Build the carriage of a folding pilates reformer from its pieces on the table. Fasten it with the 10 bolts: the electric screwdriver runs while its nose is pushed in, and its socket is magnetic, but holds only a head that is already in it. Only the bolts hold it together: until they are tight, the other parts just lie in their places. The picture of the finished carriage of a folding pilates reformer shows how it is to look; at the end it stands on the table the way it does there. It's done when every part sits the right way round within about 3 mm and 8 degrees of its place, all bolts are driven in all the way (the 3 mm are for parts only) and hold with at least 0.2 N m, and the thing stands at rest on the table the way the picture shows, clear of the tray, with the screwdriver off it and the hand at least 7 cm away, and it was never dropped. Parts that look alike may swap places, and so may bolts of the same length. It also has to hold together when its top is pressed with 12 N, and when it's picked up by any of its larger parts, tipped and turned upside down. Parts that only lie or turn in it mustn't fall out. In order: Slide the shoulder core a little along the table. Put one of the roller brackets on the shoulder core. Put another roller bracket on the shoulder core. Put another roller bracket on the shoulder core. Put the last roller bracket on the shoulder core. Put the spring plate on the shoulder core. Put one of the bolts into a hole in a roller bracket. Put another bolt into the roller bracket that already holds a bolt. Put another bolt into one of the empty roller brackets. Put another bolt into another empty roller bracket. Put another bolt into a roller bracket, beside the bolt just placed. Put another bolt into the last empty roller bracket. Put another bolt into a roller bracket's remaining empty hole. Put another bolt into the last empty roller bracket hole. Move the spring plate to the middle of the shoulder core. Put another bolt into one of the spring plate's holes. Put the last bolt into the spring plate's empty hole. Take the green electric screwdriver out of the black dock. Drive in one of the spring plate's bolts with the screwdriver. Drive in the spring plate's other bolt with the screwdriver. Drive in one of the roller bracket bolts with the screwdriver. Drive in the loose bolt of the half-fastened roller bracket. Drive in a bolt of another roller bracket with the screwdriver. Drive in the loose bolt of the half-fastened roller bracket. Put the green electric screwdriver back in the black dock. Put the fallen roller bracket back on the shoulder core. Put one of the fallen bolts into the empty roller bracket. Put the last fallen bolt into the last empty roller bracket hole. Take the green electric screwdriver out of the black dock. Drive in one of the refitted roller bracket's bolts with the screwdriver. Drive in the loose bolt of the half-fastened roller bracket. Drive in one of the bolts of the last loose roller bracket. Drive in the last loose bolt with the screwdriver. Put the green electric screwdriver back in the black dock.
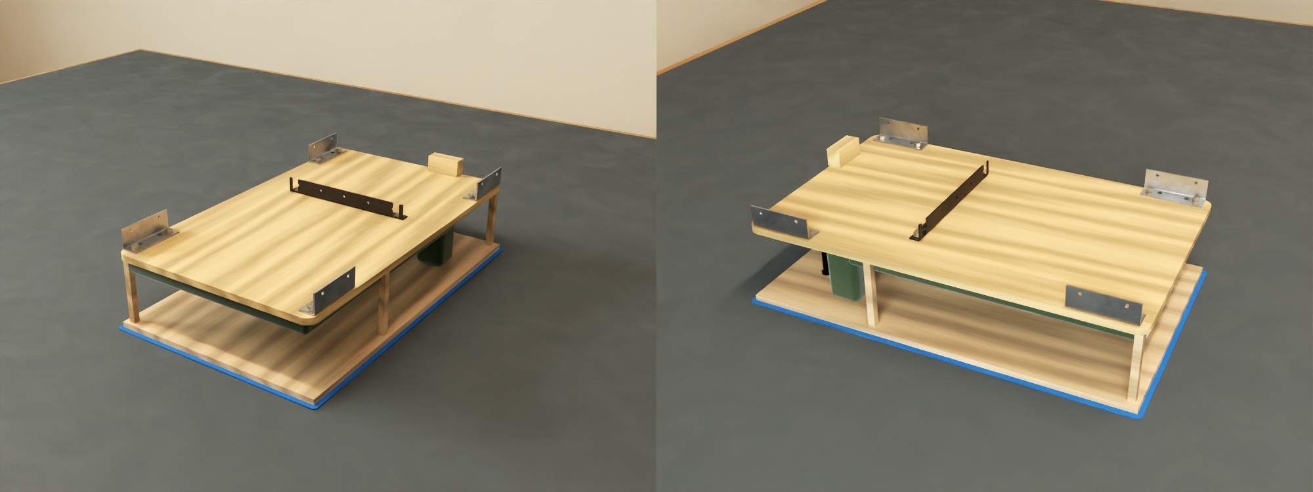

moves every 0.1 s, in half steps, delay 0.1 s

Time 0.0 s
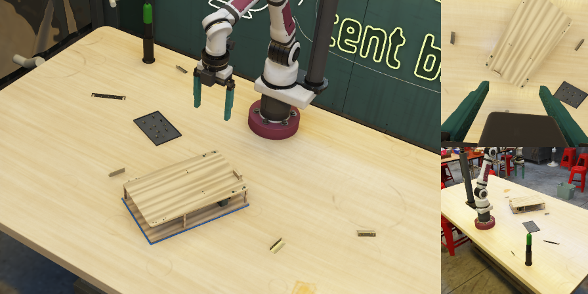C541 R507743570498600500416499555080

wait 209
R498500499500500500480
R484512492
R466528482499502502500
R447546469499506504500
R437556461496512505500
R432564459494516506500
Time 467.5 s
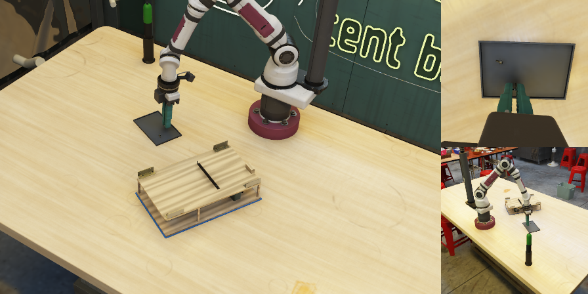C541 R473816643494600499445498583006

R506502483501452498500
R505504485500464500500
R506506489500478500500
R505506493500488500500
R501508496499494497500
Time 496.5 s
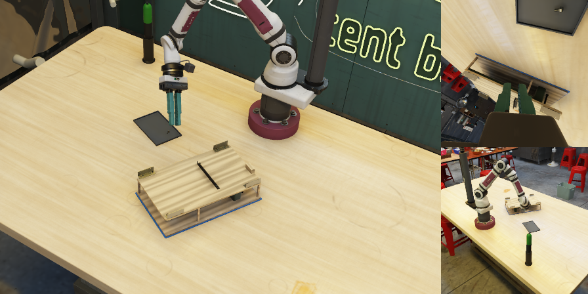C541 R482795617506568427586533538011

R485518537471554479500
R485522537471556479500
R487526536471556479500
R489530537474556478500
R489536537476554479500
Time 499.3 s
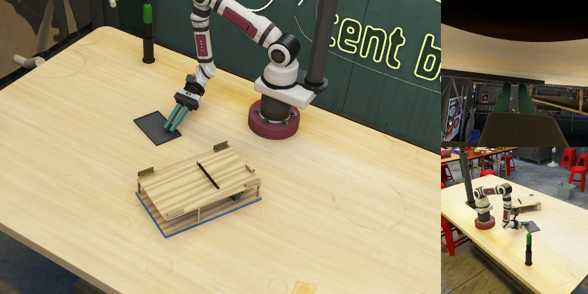C541 R476816635455540420587498450011

R500504500
hold
hold
R500500500500500500489
hold
hold
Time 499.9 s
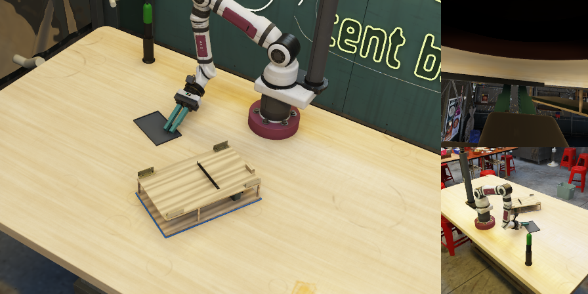C541 R476816635455540420587498450011

hold
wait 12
R500498500
R500494500
R500492500
R501488498
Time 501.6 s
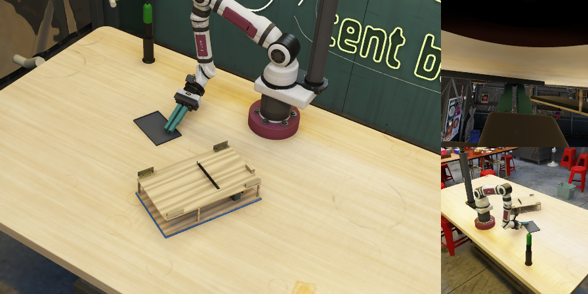C541 R476816635455540420587498450006

R501482496501498503500
R501472492502494505500
R502452475506484508500
R506436460509470512500
R510432448516454516500
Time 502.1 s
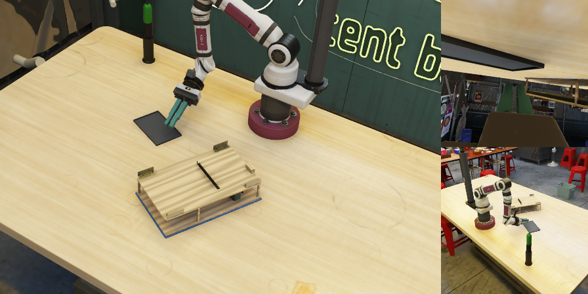C541 R477807632460542419590503457006

R511436445521444520500
R512446447524440521500
R513456450526440522500
R513462450528442523500
R514466448528444523500
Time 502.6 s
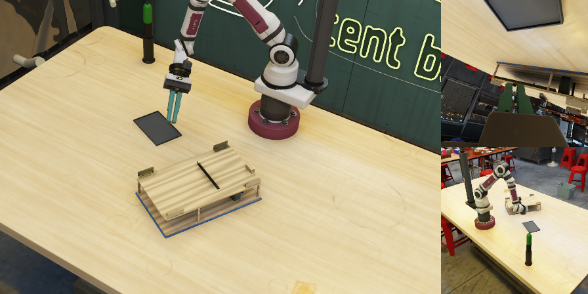C541 R480794619493556418597524508006

R517470447531444521500
R521476446530444523500
R524480445530444523500
R527484442529446525500
R529488440531446526500
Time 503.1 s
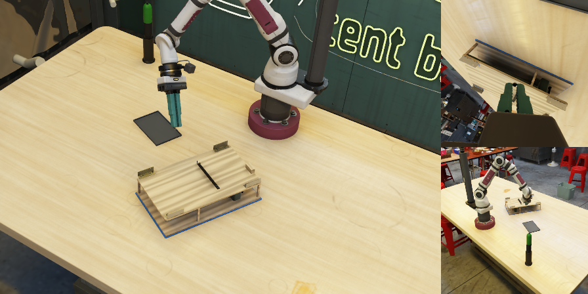C541 R485787605516578440573532560006

R532492439531446528500
R536496441528448529500
R538500439525448530500
R543502439525446530500
R545506437525446532500
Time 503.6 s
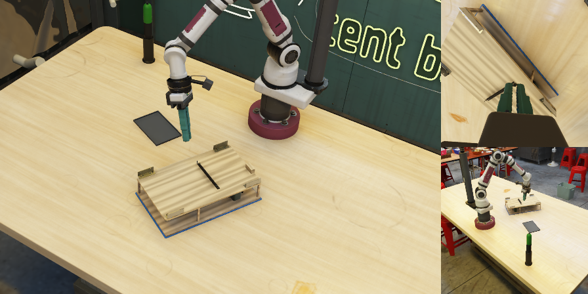C541 R493786590514595472527524593006

R549510439522446533500
R551514439518446534500
R557518440514446532500
R562520439511448529500
R566526438509452522500
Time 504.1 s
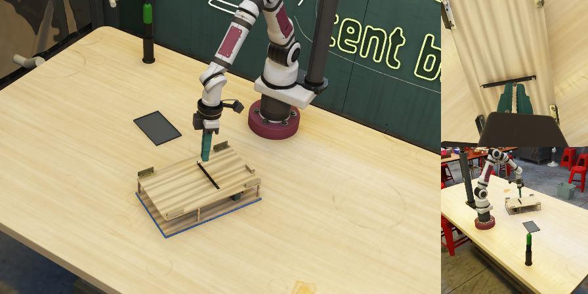C541 R506789574491599492474506596006

R560530443505462515500
R542534460504476506500
R521534476503488499500
R506528489503496497500
R499518496
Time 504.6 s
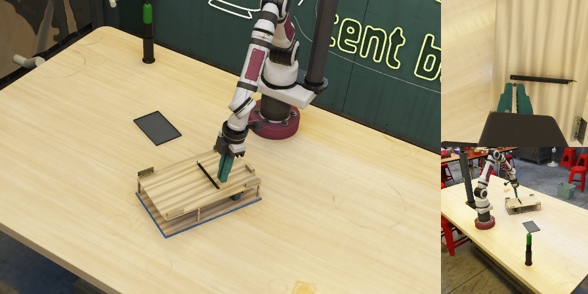C541 R517797563484599494451497587006

R496512499501502498500
R497510501
R498506499
R498504499
R498504499
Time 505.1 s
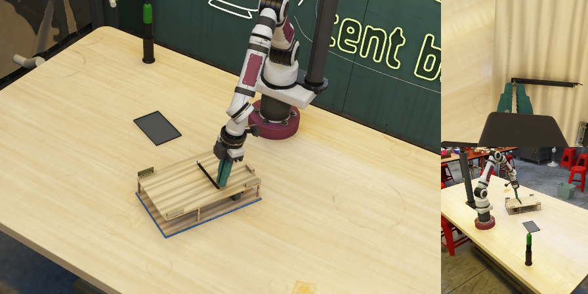C541 R516800562485599495452497588006

R500504500
hold
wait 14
R498500499500498500500
R496502499497494501500
R496504499
